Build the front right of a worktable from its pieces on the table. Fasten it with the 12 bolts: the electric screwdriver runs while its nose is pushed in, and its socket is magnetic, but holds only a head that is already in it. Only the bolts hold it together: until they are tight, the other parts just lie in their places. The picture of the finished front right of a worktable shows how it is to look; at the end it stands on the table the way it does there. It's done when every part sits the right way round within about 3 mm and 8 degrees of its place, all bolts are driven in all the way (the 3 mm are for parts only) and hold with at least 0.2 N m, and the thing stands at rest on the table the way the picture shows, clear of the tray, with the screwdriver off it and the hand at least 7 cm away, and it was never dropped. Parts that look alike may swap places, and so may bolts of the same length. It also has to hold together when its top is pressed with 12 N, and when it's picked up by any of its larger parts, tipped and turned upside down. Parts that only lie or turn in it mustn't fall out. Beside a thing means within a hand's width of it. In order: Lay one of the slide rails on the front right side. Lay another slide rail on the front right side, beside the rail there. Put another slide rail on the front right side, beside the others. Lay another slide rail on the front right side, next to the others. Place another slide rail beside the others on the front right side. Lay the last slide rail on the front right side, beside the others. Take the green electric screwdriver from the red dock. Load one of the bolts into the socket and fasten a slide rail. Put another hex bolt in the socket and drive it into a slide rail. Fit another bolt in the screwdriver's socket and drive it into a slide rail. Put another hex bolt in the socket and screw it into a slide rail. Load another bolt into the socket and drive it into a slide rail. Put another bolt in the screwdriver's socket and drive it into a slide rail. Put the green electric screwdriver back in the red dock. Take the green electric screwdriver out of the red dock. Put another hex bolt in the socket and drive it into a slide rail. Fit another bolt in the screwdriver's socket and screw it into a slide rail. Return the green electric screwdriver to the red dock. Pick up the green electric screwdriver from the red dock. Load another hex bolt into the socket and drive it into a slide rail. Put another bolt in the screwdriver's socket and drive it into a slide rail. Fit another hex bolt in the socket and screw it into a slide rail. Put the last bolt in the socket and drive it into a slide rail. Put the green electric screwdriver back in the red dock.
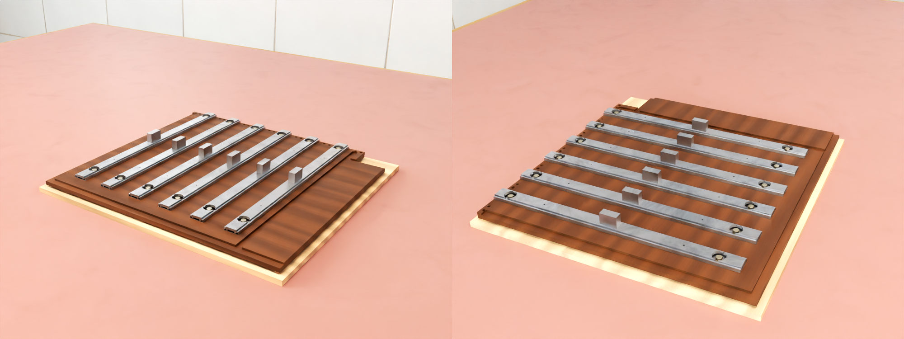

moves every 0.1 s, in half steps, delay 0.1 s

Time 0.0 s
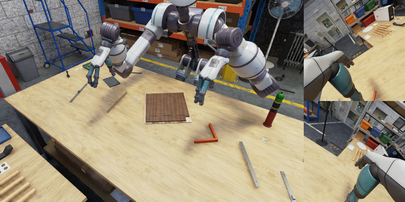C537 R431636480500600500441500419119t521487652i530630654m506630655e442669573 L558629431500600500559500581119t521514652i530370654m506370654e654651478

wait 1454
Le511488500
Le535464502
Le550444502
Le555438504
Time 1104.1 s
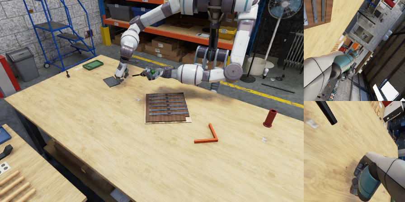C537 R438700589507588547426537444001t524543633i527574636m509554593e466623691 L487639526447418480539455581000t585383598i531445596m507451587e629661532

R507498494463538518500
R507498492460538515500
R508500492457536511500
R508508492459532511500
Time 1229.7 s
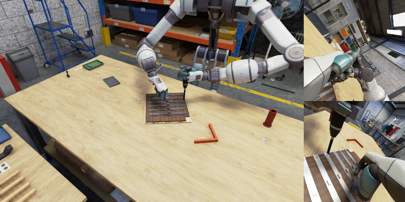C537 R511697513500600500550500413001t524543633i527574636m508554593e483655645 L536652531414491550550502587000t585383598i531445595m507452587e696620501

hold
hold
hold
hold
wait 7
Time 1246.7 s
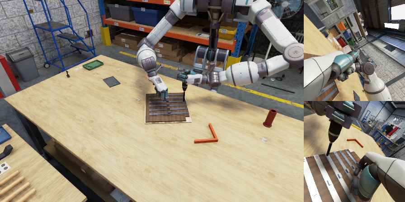C537 R511697513500600500550500413001t524543633i527574636m508554593e483656645 L537658533420493560560503580000t585383598i531446595m507453586e694618499

hold
hold
hold
hold
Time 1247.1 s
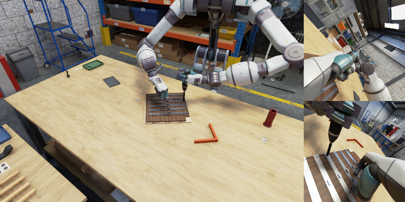C537 R511697513500600500550500413001t524543633i527574636m508554593e483655645 L537658533420493560560502580000t585383598i531446595m507453586e694618499

hold
L500504502
hold
L502502500
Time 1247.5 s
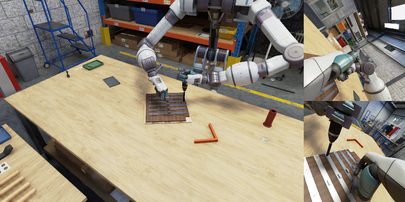C537 R511697513500600500550500413001t524543633i527574636m508554593e483655645 L537658533420493560560502580000t585383598i531446595m507453586e694619499

L503496497
L503494497
hold
L502496498
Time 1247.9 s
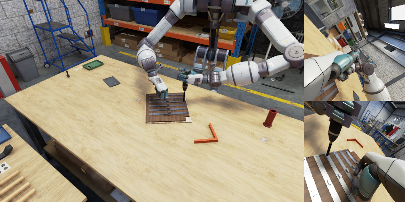C537 R511697513500600500550500413001t524543633i527574636m508554593e483656645 L538657533420492560560502580000t585383598i531446595m507452587e695618499

hold
hold
hold
hold
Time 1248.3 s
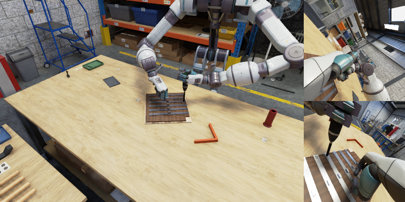C537 R511697513500600500550500413001t524543633i527574636m508554593e483655645 L538657533420491560560502580000t585383598i531446595m507453586e695618499

Lm500498495
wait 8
Li500500496
hold
L498502502
L498506502
L498508502
L498510502m500498495
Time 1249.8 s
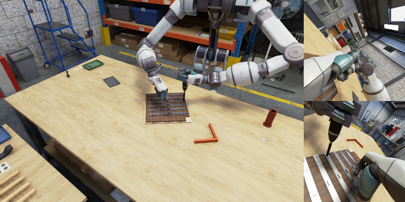C537 R511697513500600500550500413001t524543633i527574636m508554593e483655645 L538657533420491560560502580000t585383598i531446595m507453586e695618499

L498508502
hold
hold
hold
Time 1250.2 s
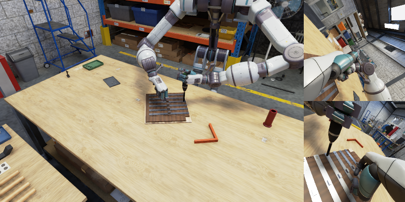C537 R511697513500600500550500413001t524543633i527574636m508554593e483655645 L537658533420493559559503580000t585383598i531446595m507453586e695619499

hold
hold
L502502500
L502498498
L502496498
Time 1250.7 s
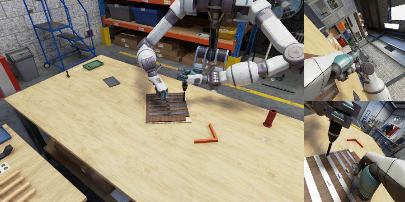C537 R511697513500600500550500413001t524543633i527574636m508554593e483656645 L537658533420493560560502580000t585383598i531446595m507453586e695619499

L504498499
L502498500
hold
hold
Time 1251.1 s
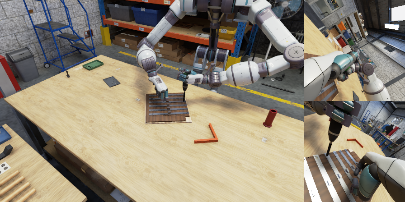C537 R511697513500600500550500413001t524543633i527574636m508554593e483656645 L538657533420492560560502580000t585383598i531446595m507453586e695618499

hold
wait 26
L498502500e493496497
L498504502
L498508502
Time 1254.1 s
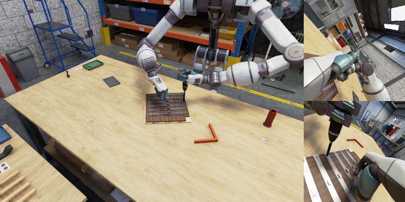C537 R511697513500600500550500413001t524543633i527574636m508554593e483655645 L538657533420492560560502580000t585383598i531446595m507453586e695618499

L498510502
hold
hold
hold
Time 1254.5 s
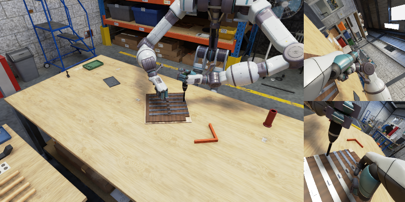C537 R511697513500600500550500413001t524543633i527574636m508554593e483655645 L537658533420493560560503580000t585383598i531446595m507453586e694618499

L500502498
L502498498
L501494496
L501494496
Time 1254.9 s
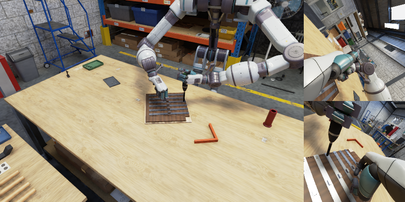C537 R511697513500600500550500413001t524543633i527574636m508554593e483655645 L537658533420493560560502580000t585383598i531446595m507453586e695618499

L502494498
L502494500
L500492502
L500490502
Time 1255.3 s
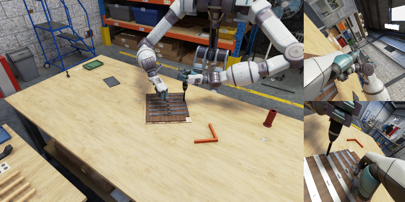C537 R511697513500600500550500413001t524543633i527574636m508554593e483655645 L538657532420491560560502580000t585383598i531446595m507453586e695618499

L500492502
L500496500
hold
hold
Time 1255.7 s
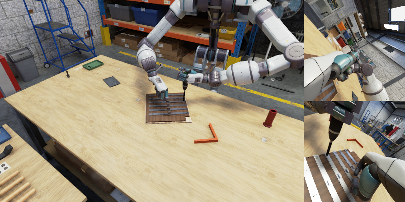C537 R511697513500600500550500413001t524543633i527574636m508554593e483655645 L538655533420491560560502580000t585383598i531446595m507453586e695617499

hold
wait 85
R498500502 L500498500
R488502509503494503500 L500492500
R472506521507486505500 L500482500
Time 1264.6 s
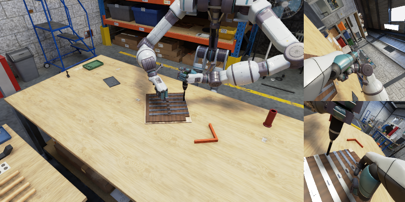C537 R511698513500600500550500414001t524543633i527574636m508554593e483655645 L538655533420491560560502580000t585383598i531446595m507453586e695617499

R447506536510476508500 L498472500
R429506549515468511500 L494468499502498502500
R418506555517464513500 L480470500510496506500e484508500
R416506557519462512500 L467480497517492513500
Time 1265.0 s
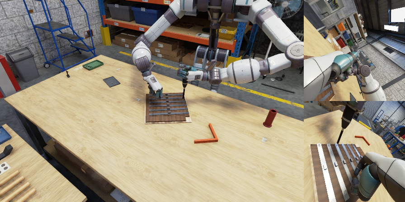C537 R498699522492599507566511425001t524543633i527574636m508554593e477649646 L537649532420489559559501581000t585383598i531446595m507453586e696616499

R410506557519460510500 L456488495522490516500
R406506556518462506500 L452492498524488517500i501500497e445552510
R407502560515464503500 L448492497524488517500
R409498563515466501500 L446496498524486517500
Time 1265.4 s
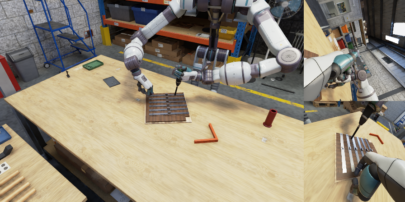C537 R479700534482597515583523449001t524543633i527574636m508554593e470640647 L527646531419470550554494584000t585383598i532446595m507453586e687624500

R412496565514466499500 L448492497525486519500
R412496565512468497500 L452492498527486519500
R412498567509470496500 L452490496527488519500e439550528
R410498567509470494500 L450492497524488517500
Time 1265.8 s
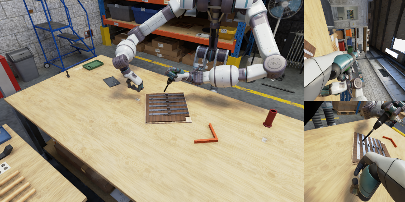C537 R460700548479596518593525472001t524543633i527574636m508554593e465633649 L517644530421450535548485587000t585383598i532446595m507453586e675636505

R414498564506472490500 L449492499524486517500
R417500561506474489500 L449496501526486517500i500500496
R418502563503474487500 L449494501527488519500t498498500m500498495e429548538
R417502568501476487500 L449492501527488519500
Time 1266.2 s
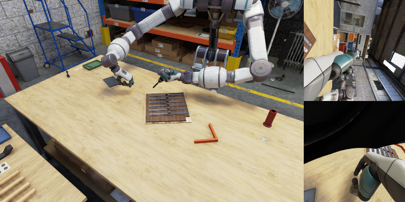C537 R442700562483597517598518493001t524543633i527574636m508554593e462628652 L506642528426435518543476587000t584383598i532447594m507453585e661647512

R416502572497478486500 L449492499526488517500i500500497
R414500572495478485500 L449492499526488517500t499500500
R414500572492480483500 L451490501526488517500t499500500
R421504567492482483500 L455492502524488515500e431528548
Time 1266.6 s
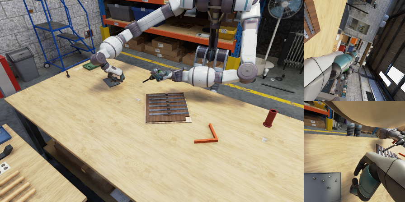C537 R424700577492599511599507509001t524543633i527574636m508554593e459623654 L496640527435424500540466585000t584382598i532447594m507454585e646655521

R437520551495486489500 L463492500520490514500
R460536531497490495500 L469492501517492511500
R483546514 L477496499514494507500
R495538503 L482496500511496506500
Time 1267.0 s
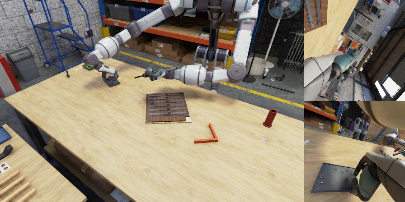C537 R413705586501600506598498518001t524543633i527574636m508554593e459622651 L489639526443419485538458582000t583382598i532447594m507454585e634660529

R502522500 L490496500509496504500
R502508500 L496496501
hold
hold
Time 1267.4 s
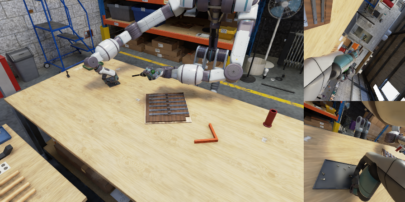C537 R412710587500600506598499518001t524543633i527574636m508554593e460624649 L487639526446418481538456581000t583382598i532447594m507454585e630662533

hold
hold
L500498500502500502500
hold
hold
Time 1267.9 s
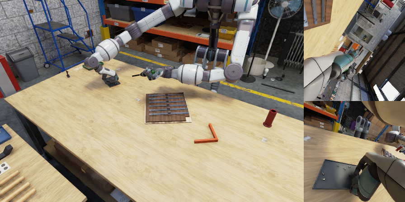C537 R412710586499600506598500518001t524543633i527574636m508554593e460624649 L487639526446418480538455581000t583382598i532447594m507454585e630662533

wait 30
R500500502
R502502508
R505504511
R505504511
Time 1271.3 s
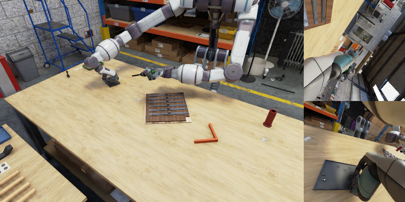C537 R413710587499600506598500518001t524543633i527574636m508554593e460624649 L487639526446418480538455581000t583382598i532447594m507454585e630662533

R502506510
R501510506
R501510504
R500510502
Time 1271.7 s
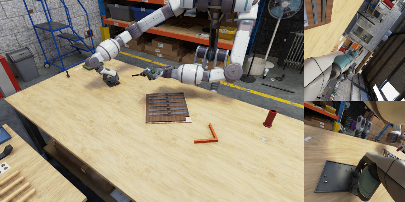C537 R413712589499600506598500518001t524543633i527574636m508554593e460625651 L487639526446418480538455581000t583382598i532447594m507454585e630662533

R500510500
R502510500
R500498500
R500498500
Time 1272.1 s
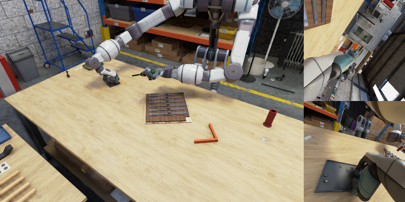C537 R413713589499600506598500518000t524543633i527573635m508554593e460625651 L487639526446418480538455581000t583382598i532447594m507454585e630662533

hold
hold
hold
hold
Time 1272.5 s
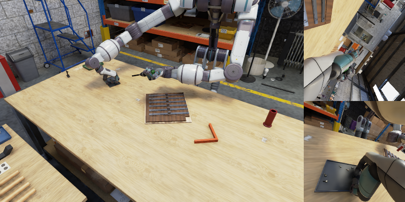C537 R413712589499600506598500518001t524543633i527574635m508554593e460625651 L487639526446418480538455581000t583382598i532447594m507454585e630662533

hold
hold
hold
hold
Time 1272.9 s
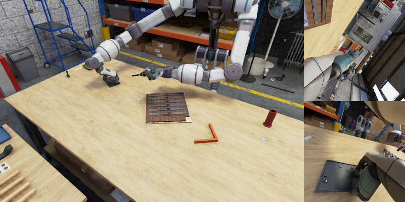C537 R413712589499600506598500518001t524543633i527574635m508554593e460625651 L487639526446418480538455581000t583382598i532447594m507454585e630662533

hold
Ri499500500
hold
hold
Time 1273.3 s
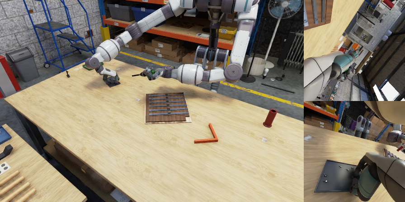C537 R413712589499600506598500518001t524543633i527574635m508554593e460625651 L487639526446418480538455581000t583382598i532447594m507454585e630662533

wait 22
R500500502
R499500504
hold
hold
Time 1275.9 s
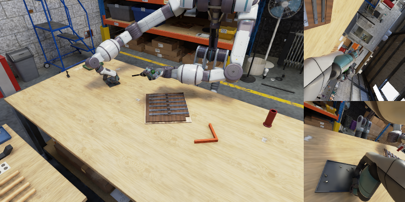C537 R413712590499600506598500518001t524543633i527574635m508554593e460625651 L487639526446418480538455581000t583382598i532447594m507454585e630662533

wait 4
Rt500503500i500497500
R500502500t500505500i501495500
hold
R500498500t500504500i501495500
Rt499504500i500495500
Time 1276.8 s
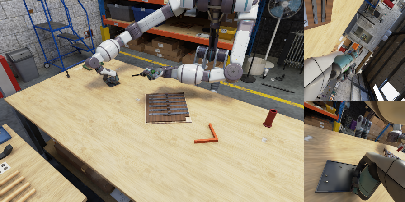C537 R413712590499600506598500518000t524547633i528570635m508554593e460625651 L487639526446418480538455581000t583382598i532447594m507454585e630662533

R500506500t500504500
R500510502t500500499i500499499
Rt501502499i501497499m500500497
R500506500m500499496
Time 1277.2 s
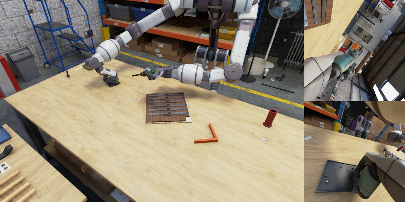C537 R413712590499600506598500518000t524549633i528566635m508554593e460625651 L487639526446418480538455581000t583382598i532447594m507454585e630662533

R500504500
Rt500502499m500500496
R500502502m500500496
hold
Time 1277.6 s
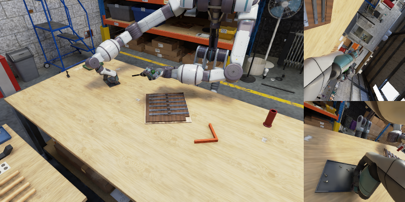C537 R413713590499600506598500518000t524549633i528565635m508554588e460625651 L487639526446418480538455581000t583382598i532447594m507454585e630662533

Rm500501497
R500504500
hold
hold
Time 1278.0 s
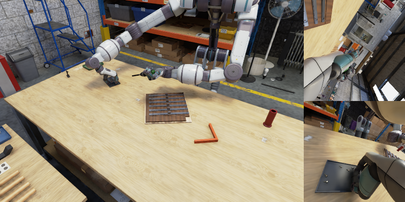C537 R413713590499600506598500518000t524549633i528565635m508555584e460625651 L487639526446418480538455581000t583382598i532447594m507454585e630662533

hold
hold
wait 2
Re521538491
hold
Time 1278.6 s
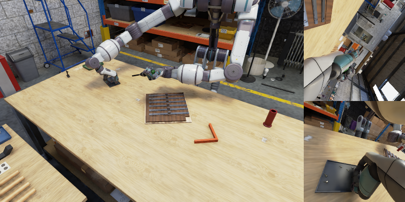C537 R413712590499600506598500518000t524549633i528565635m508555584e460625651 L487639526446418480538455581000t583382598i532447594m507454585e630662533

R502502502
R498492502
R498486502e492486508
R500482502
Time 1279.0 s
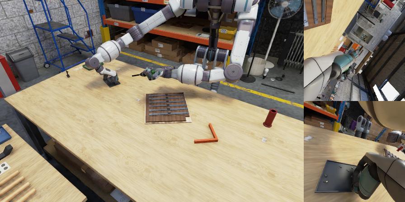C537 R413712590499600506598500518000t524549633i529564634m508555584e463630651 L487639526446418480538455581000t583382598i532447594m507454585e630662533

R502484502t501503499e490484508
R502492502
hold
hold
